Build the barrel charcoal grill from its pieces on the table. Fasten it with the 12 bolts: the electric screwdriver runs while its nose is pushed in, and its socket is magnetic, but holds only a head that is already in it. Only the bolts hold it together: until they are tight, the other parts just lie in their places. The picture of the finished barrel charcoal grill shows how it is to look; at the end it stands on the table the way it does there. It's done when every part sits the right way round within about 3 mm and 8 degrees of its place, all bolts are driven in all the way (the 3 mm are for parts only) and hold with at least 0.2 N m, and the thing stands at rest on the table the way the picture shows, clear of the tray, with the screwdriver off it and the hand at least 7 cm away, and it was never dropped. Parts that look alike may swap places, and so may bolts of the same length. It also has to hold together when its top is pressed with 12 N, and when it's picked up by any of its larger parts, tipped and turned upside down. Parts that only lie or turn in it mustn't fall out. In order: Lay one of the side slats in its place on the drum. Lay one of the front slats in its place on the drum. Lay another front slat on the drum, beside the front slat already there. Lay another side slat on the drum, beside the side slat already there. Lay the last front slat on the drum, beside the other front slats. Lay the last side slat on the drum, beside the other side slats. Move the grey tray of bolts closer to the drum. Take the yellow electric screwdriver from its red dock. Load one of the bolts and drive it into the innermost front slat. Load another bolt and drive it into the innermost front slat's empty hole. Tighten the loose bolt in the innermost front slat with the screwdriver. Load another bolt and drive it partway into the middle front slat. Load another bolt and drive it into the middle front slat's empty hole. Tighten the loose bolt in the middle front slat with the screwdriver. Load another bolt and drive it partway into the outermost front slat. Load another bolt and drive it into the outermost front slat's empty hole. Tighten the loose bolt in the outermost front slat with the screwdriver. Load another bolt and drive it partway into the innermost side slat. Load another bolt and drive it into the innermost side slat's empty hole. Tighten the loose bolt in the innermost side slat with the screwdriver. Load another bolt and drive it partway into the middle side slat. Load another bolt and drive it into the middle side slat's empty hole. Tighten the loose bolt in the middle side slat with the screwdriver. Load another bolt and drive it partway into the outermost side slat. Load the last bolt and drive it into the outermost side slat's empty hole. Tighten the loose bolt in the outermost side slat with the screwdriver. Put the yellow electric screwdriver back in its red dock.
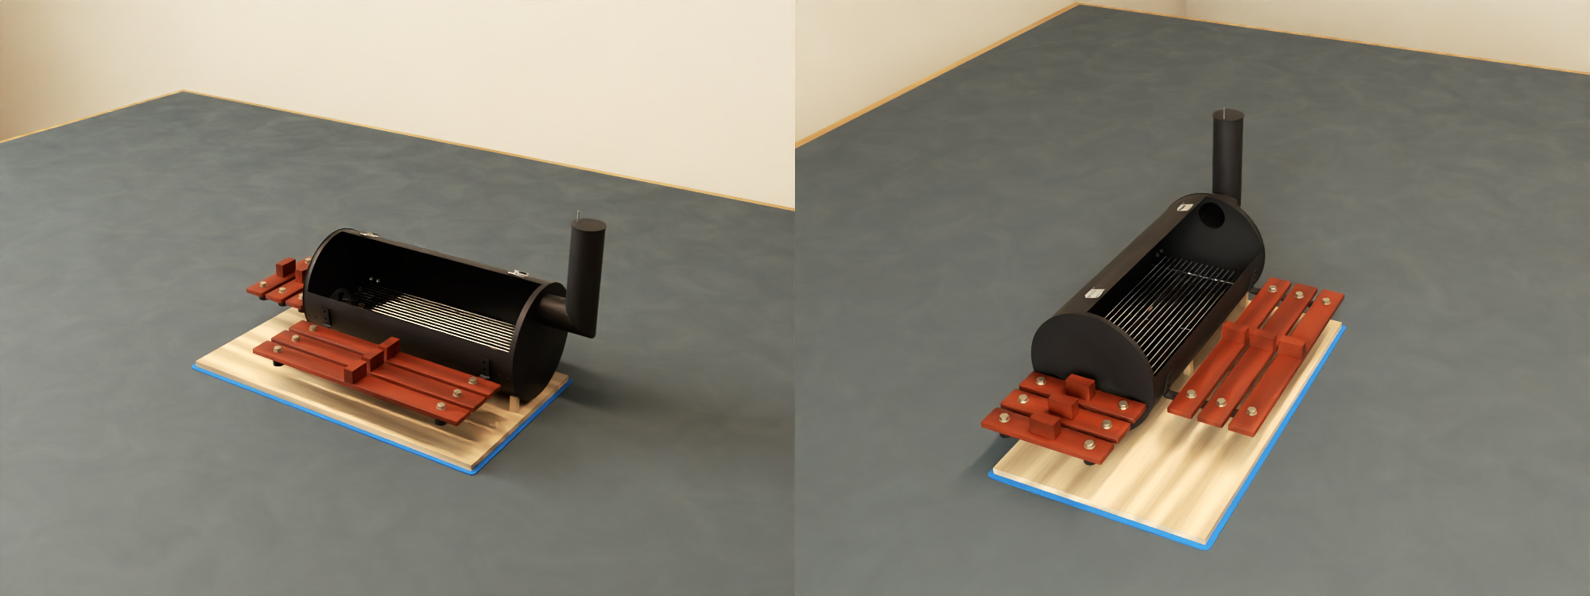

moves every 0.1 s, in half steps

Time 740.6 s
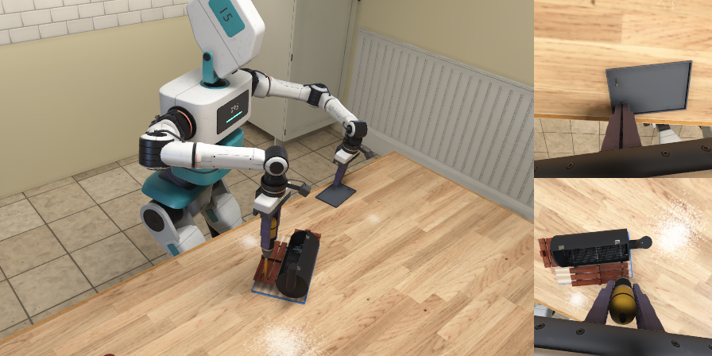C534 R515733512499600500452499412036e441665515 L586775652486599510441500419002e564709714

hold
hold
hold
R500502500
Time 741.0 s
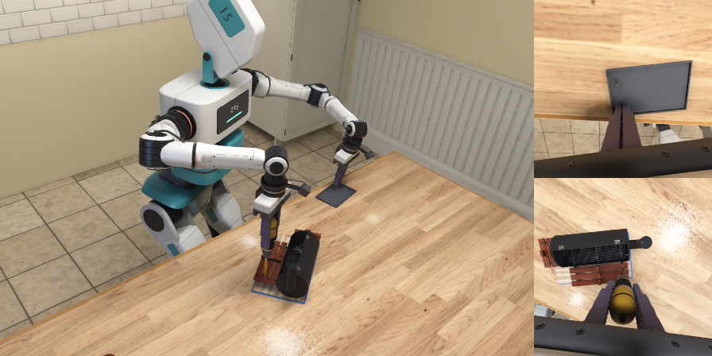C534 R515733512499600500452499412036e441665515 L586775652486599510441500419002e564709714

R498498500
R498498498
R500500500
R500500500
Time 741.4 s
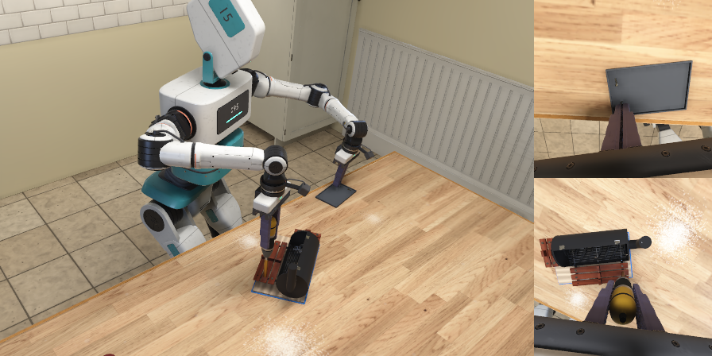C534 R515732512500600500452500412036e440665515 L586775652486599510441500419002e564709714

hold
hold
hold
R500504500
R502508500
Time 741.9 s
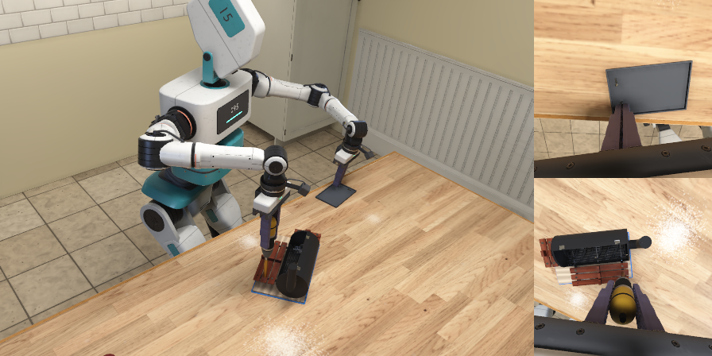C534 R515733512500600500452500412036e440665515 L586775652486599510441500419002e564709714

R502510500
R500510500
hold
hold
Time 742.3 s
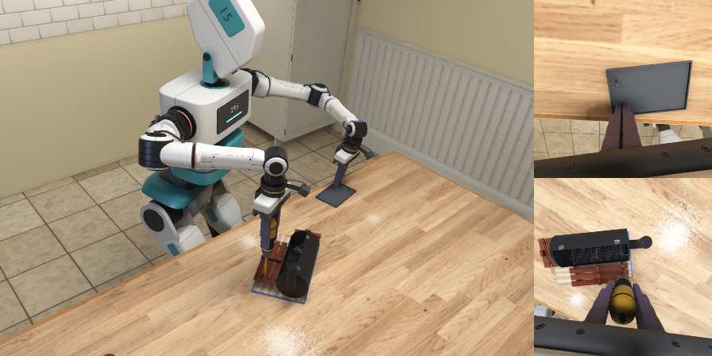C534 R515733512499600500452499412036e441665515 L586775652486599510441500419002e564709714

hold
R498508498
R500508498
hold
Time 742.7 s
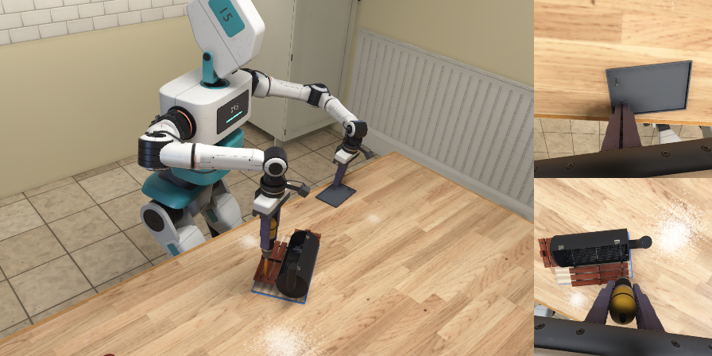C534 R515733512500600500452500412036e440666515 L586775652486599510441500419002e564709714

R500508500
R500508502
hold
hold
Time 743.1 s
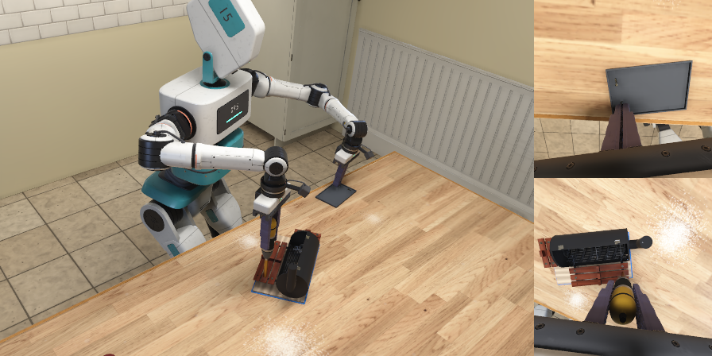C534 R515733512499600499452499412036e441666515 L586775652486599510441500419002e564709714

hold
R500506498
hold
R500508498
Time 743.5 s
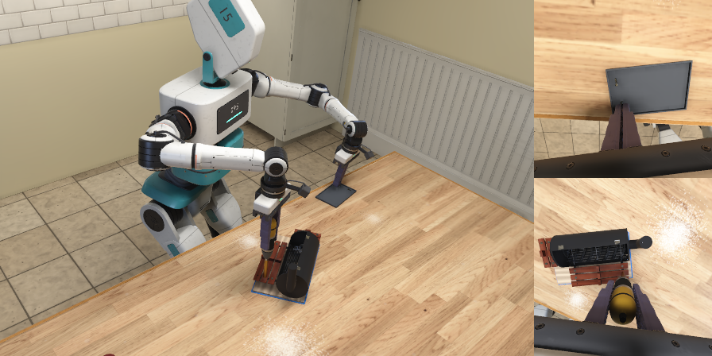C534 R515733512499600500452500412036e441666515 L586775652486599510441500419002e564709714

hold
hold
hold
hold
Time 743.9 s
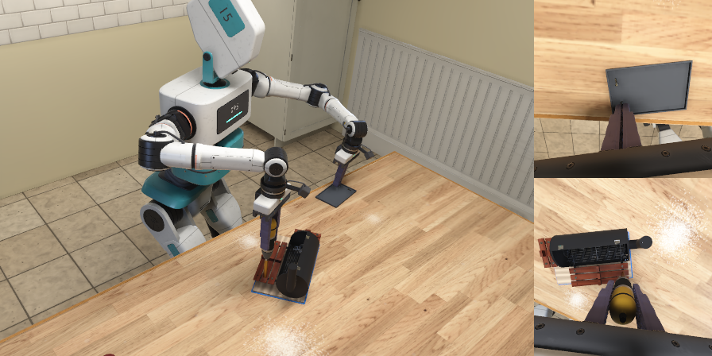C534 R515734512499600500452500412036e441666515 L586775652486599510441500419002e564709714

R500506500
hold
hold
R500508500
